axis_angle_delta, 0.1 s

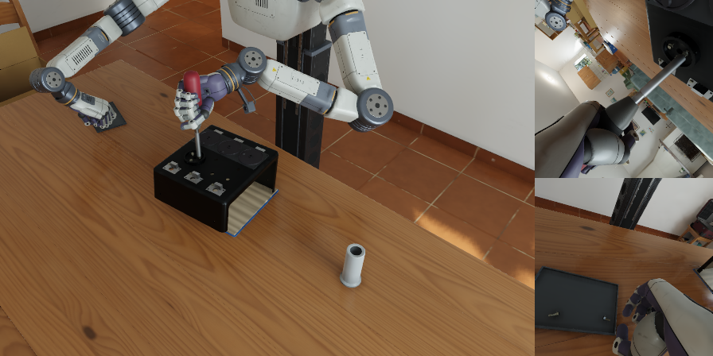R 561 -261 786, -4 -18 -98, -81 58 -7, 4, tips 17 33 107, 18 60 108, 7 43 74, -10 40 66, -21 39 60. L 591 228 1041, 86 50 -6, -48 85 20, 0, tips 37 -62 103, 20 -34 73, 5 -35 73, -9 -28 70, -21 -27 69. Base. Camera 1078 919 1611, -55 -50 -66, -67 74 0

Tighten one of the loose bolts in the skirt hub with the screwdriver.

right position: 0.0 0.0 0.0; index: 0.0 0.0 0.0; middle: 0.0 0.0 0.0; ring: 0.0 -0.1 0.0; little: 0.0 0.0 0.0
left position: 0.0 0.0 -0.2; rotation: -0.51 0.86 -0.09 0.4; thumb: -0.2 -1.2 -0.7; index: 0.2 -0.8 -1.8; middle: 0.1 -0.8 -2.3; ring: -0.2 -1.4 -2.0; little: -0.2 -1.4 -2.0
base: 0.0 0.0 0.0
